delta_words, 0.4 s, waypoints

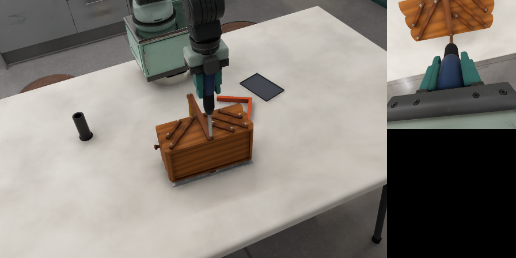R -9 581 721, 0 100 -1, 95 1 31, 34. Camera 920, -5 70 71, 100 8 0

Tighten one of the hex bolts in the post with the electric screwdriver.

R right 2 up 1 near 6 tipaway 0 close 34
